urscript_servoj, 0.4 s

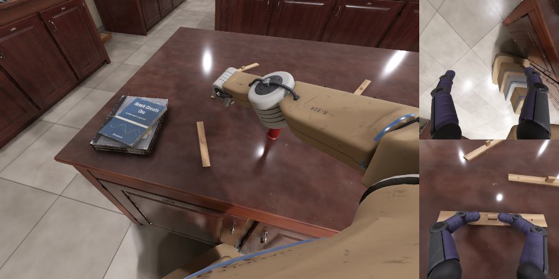R joints 75 10 -116 17 -39 -25 -118, 657 -457 22, 55 -56 -62, -72 -69 -1, 29, tips 0 -23 130, 0 23 131. L joints 138 39 -129 91 -83 34 -128, 413 372 259, 0 0 -100, 18 -98 0, 126, tips 0 75 146, 0 -74 147. Torso joints 446. Base. Head -28 50. Camera 96 -35 550, 56 -30 -77, -47 -88 0
servoj([1.3108, 0.1736, -2.0198, 0.3028, -0.6877, -0.4420, -2.0646]) # right
rq_move(195) # right
set_thumb([0.000, -0.023, 0.130]) # right
set_index([0.000, 0.023, 0.131]) # right
servoj([2.4063, 0.6770, -2.2527, 1.5797, -1.4491, 0.5852, -2.2326]) # left
rq_move(0) # left
set_thumb([0.000, 0.075, 0.146]) # left
set_index([0.000, -0.074, 0.147]) # left
set_torso([0.446])
set_base([0.000, 0.000, 0.0000])
set_head([-0.4878, 0.8740])

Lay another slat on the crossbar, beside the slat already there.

servoj([1.2006, 0.1845, -1.5687, 0.1980, -0.4350, -0.6230, -2.5569]) # right
rq_move(196) # right
servoj([2.4064, 0.6756, -2.2534, 1.5762, -1.4499, 0.5874, -2.2352]) # left
